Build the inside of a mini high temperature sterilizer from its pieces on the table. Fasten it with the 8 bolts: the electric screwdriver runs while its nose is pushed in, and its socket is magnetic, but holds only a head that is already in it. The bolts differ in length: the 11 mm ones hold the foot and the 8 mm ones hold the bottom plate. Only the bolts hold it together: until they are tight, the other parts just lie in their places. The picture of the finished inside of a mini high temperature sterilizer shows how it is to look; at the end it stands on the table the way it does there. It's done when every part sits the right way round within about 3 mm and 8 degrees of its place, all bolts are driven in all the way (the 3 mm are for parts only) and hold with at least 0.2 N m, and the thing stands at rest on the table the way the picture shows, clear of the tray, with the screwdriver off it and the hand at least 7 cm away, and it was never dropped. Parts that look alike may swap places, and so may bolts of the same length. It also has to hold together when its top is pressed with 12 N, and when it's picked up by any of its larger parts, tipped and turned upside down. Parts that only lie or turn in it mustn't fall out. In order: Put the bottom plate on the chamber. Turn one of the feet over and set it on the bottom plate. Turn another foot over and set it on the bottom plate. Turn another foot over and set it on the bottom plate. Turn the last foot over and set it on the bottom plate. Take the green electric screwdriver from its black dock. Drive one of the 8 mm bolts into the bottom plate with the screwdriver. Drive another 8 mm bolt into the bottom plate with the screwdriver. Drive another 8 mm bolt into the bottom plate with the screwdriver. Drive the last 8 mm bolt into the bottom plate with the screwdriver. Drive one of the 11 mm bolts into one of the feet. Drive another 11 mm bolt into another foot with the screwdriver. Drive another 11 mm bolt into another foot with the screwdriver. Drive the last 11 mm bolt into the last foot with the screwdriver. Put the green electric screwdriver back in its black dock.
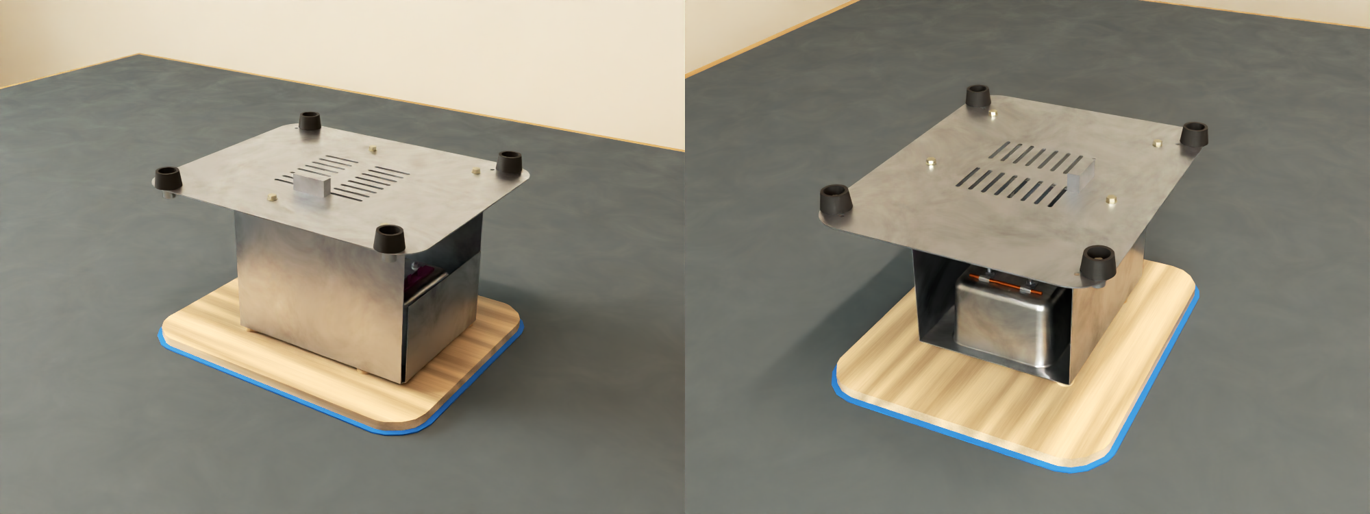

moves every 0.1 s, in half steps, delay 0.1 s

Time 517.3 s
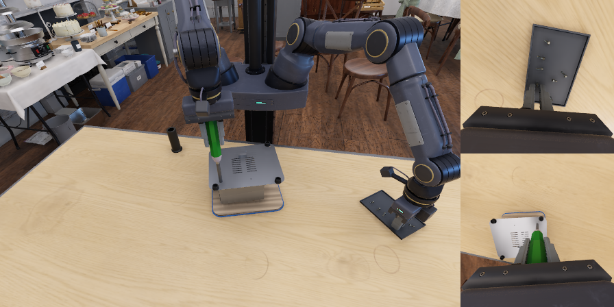C541 R482596367500600500401500489027e467511440 L608664344500600500587500549009e591551399

R499506502
R499506502
hold
R499506502
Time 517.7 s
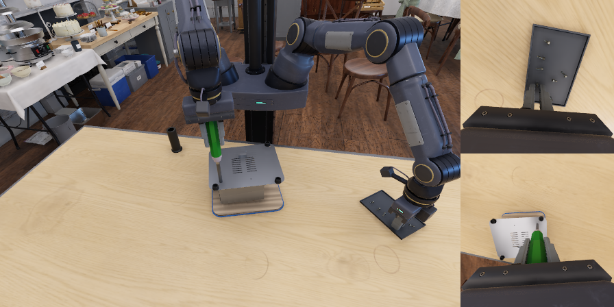C541 R482596367500600500401500489027e467511440 L608664344500600500587500549009e591551399

hold
hold
hold
hold
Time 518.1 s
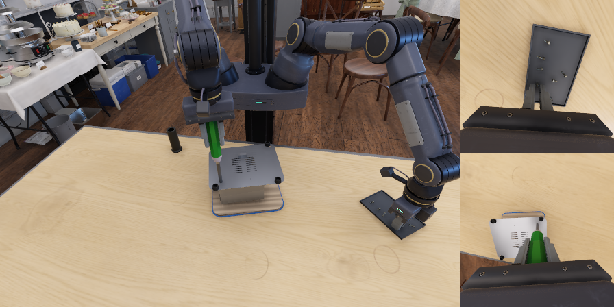C541 R482596367500600500401500489027e467511440 L608664344500600500587500549009e591551399

hold
L499502502500500500491
hold
hold
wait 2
